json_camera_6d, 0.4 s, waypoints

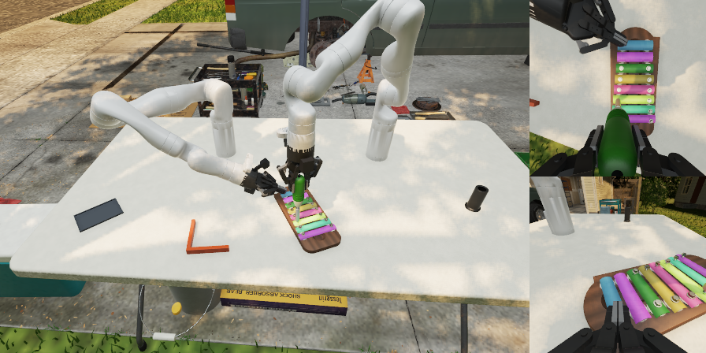R 55 46 1135, 90 34 26, -1 62 -78, 0. L 102 22 931, 3 78 63, 94 -23 24, 36. Camera 790, -3 -78 -62
{"right": {"position": [0.055, 0.046, 1.135], "rotation": [0.426, -0.704, -0.569, -0.009, 0.625, -0.781], "gripper": 0.000}, "left": {"position": [0.102, 0.022, 0.931], "rotation": [-0.329, -0.586, 0.741, 0.944, -0.230, 0.237], "gripper": 0.036}}

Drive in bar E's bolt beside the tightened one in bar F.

{"right": {"position": [0.055, 0.051, 1.137], "rotation": [0.437, -0.697, -0.568, -0.013, 0.627, -0.779], "gripper": 0.000}, "left": {"position": [0.102, 0.026, 0.935], "rotation": [-0.329, -0.584, 0.742, 0.944, -0.230, 0.238], "gripper": 0.026}}
